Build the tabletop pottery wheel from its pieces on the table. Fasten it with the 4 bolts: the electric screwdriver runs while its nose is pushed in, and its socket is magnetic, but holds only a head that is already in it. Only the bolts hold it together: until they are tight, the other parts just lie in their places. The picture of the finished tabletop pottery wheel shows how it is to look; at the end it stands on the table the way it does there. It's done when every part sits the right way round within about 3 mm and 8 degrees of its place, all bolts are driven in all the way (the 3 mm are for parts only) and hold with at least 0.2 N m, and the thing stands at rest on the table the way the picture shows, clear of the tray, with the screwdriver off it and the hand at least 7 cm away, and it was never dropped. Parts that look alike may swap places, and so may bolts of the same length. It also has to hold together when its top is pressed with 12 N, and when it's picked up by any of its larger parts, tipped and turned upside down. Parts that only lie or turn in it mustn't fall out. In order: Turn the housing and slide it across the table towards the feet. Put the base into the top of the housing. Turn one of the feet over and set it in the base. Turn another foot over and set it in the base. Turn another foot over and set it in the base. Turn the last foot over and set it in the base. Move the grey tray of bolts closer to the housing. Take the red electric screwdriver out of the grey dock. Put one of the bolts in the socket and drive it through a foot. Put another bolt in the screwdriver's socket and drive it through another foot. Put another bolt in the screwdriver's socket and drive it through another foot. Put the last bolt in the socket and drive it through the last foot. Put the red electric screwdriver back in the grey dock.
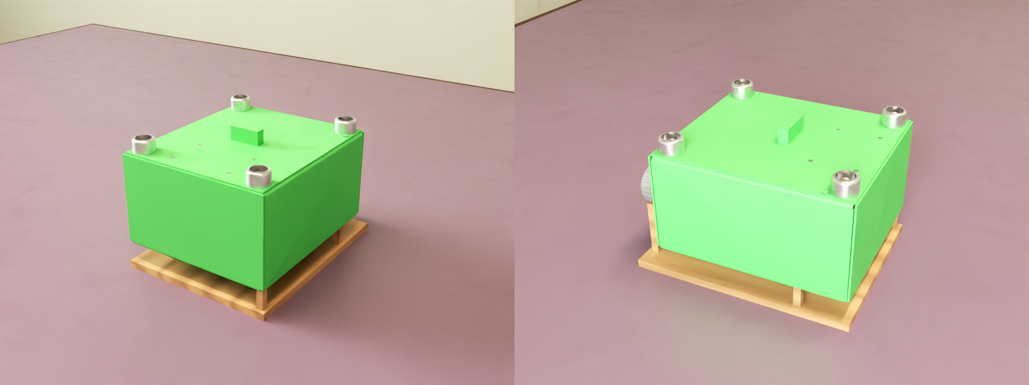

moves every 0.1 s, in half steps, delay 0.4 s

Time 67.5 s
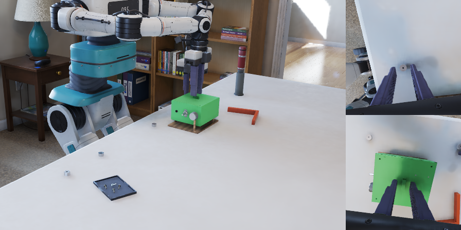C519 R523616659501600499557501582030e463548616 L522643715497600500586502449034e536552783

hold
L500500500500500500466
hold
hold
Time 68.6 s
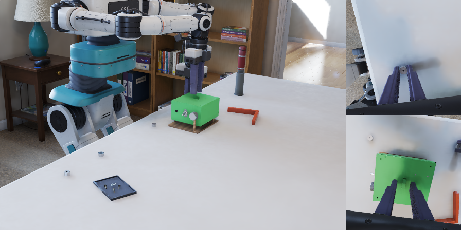C519 R523614659501600499557501582030e463547616 L522646715497600500586502449017e536554783

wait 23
R500500500500502500505 L500498500
R500496500504504499500 L501488501
R497490500510510496500e485494478 L501474501
R489484500519520491500 L499460496496494504500
R480482500527530488500 L496448487490488507500
R475482497538538488500 L493442479484480512500
R473478495548544487500 L489442471478470521500
R470476495553546489500 L488448464470460529500
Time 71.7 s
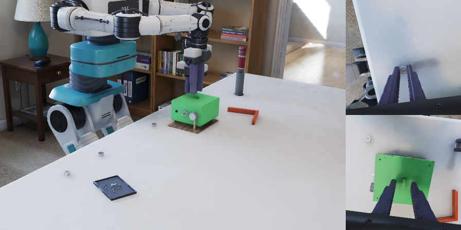C519 R522613659502600502560497580035e462546614 L522643715497600500586502449017e536552783

R470474495554546493500 L488452459465454536500
R470474495557542499500 L488456456465454542500
R472472494559538501500 L488456456468456544500
R472472494562536504500 L490454457471456547500
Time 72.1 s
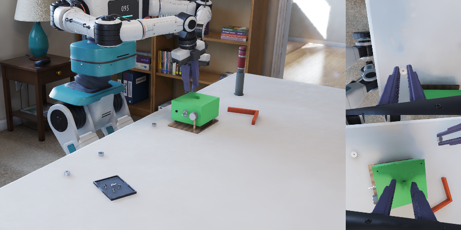C519 R517609658517595527578471555035e445551598 L520631710489598487593506463017e534549791

R469472494564534506500 L488450459472458552500
R466470494563528509500 L487450460473464556500
R468468492565524510500 L487450460476468559500
R469470491568520513500 L490450460479470562500
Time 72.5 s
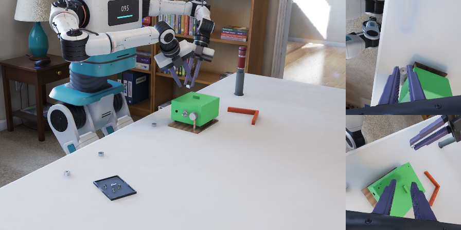C519 R509603657535573559589454504035e416563586 L516619699468582452594534495017e527552804

R468472492566516514500 L490450460479474562500
R473472495562512513500 L488448462479478565500
R480474500555506511500e473526509 L488448464480482566500
R491480511541502508500 L488452464484488562500e506534483
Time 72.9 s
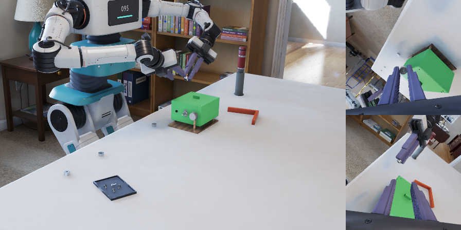C519 R503597656545545577588465468035e401569586 L513609690456557431574567509017e525555807

R504486521527502505500 L488458462486492555500
R512492530514500503500 L485468459489496541500
R516496534 L480480458492498527500
R514500526 L478490463
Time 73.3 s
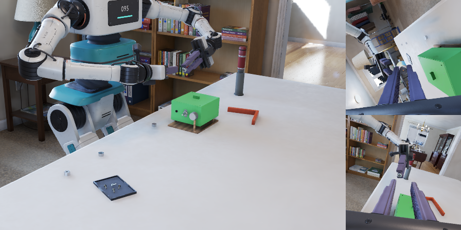C519 R497590654551512585586494450035e390575589 L510596682450522416532595506017e524562807

R508500514 L480496470
R504500507 L484498477500500500500
L490500484
L496500493
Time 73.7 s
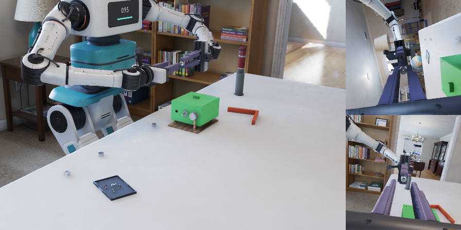C519 R499588660551502586586503449035e393580590 L507589673449499414500600499017e526569801

hold
hold
L500500500
hold
